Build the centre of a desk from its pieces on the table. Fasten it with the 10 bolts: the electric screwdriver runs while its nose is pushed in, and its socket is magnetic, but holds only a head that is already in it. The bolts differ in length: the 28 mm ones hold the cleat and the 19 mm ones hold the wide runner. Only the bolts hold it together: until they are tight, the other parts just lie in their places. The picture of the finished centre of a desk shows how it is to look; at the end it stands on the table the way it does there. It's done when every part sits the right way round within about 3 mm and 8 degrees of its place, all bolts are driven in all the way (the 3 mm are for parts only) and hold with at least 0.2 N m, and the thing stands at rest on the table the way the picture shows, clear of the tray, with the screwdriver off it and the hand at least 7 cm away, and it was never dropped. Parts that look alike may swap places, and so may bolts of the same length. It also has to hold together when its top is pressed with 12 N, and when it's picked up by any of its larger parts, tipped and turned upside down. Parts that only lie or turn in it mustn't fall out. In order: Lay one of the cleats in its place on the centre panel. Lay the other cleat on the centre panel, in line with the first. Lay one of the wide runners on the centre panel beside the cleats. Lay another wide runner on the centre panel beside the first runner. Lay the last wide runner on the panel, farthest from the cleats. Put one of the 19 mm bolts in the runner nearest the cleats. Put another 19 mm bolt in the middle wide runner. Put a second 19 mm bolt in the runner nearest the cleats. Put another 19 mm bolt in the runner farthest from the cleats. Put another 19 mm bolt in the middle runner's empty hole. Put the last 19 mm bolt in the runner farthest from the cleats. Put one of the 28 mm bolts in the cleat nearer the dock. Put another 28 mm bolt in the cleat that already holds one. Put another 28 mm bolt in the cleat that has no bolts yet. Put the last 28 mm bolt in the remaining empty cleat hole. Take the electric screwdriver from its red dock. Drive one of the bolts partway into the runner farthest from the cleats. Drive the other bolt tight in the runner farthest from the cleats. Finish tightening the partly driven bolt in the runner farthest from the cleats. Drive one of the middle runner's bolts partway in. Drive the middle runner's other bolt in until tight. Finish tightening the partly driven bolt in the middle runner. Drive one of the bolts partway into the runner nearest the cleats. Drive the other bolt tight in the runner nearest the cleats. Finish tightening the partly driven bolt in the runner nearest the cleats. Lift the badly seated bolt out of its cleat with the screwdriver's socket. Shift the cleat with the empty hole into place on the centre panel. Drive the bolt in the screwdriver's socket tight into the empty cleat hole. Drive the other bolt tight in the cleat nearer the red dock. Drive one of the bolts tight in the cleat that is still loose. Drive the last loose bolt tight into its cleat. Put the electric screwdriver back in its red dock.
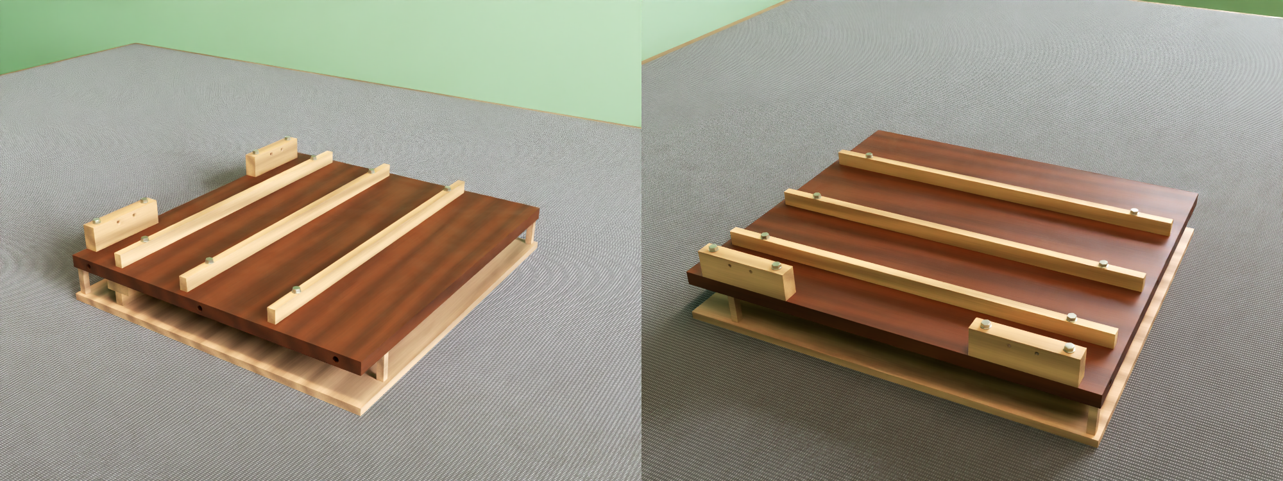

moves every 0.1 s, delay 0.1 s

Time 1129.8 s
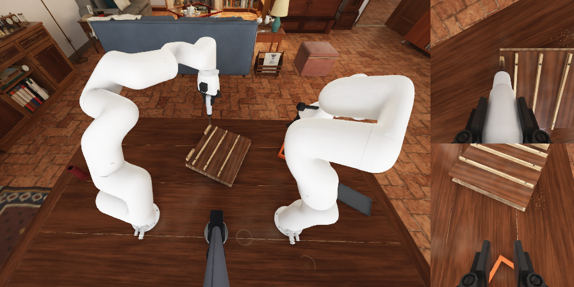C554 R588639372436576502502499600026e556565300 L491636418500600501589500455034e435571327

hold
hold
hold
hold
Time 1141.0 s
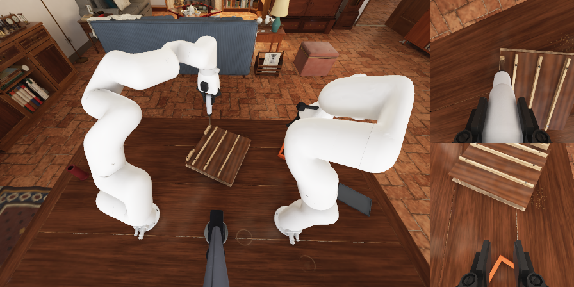C554 R588639372436576502502500600026e556565300 L491635418500600500592500462034e436571327

L499490498
L497486496
L490482491
L481476485
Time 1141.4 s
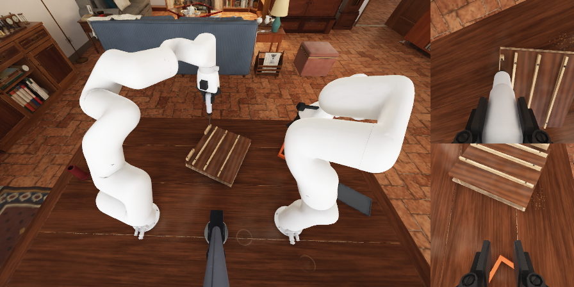C554 R588639372436576502502500600026e556565300 L491632417500600500592500462034e436570326

L470473483
L462478485
L455486491
L453490496499501500500
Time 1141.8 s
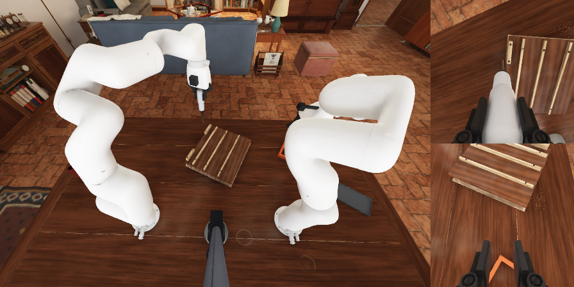C554 R588639372436576502502500600026e556565300 L479622411500600501592500462034e430564316

L450494497
L447496496
L446496495
L446497493500501500500
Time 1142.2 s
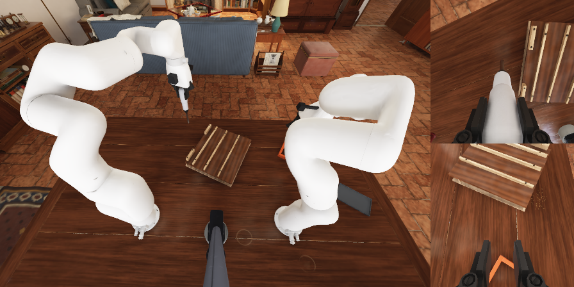C554 R588639372436576502502500600026e556565300 L457620409501600500592499461034e424561308

L449498491
L446496490
L448496490
L451497489
